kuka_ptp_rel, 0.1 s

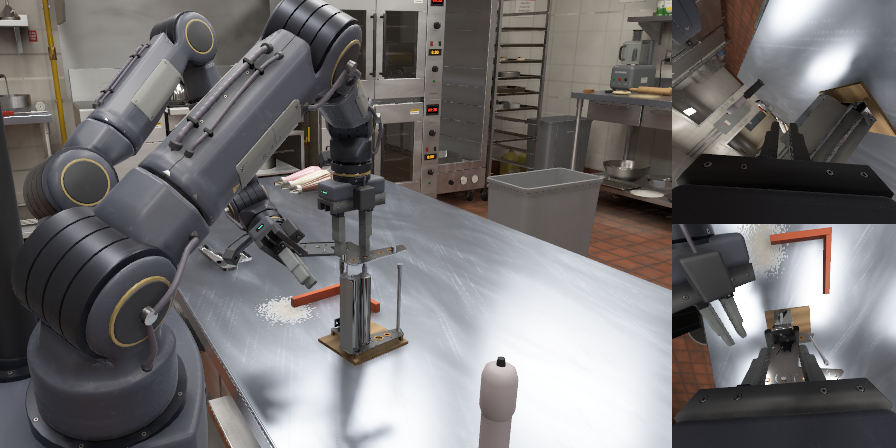R joints -31 61 13 67 -30 68 -45, 493 116 186, 1 -1 -100, 99 15 1, 42. L joints 18 43 -9 116 64 58 62, 408 126 139, 15 -90 -42, 67 41 -62, 13. Torso joints 530. Base. Camera 36 -744 529, 42 86 -30, 90 -45 0

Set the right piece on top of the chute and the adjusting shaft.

R: PTP_REL {A1 0.39, A2 -0.10, A3 0.04, A4 0.44, A5 0.40, A6 -0.80, A7 0.69}
R: GRIP(31.6)
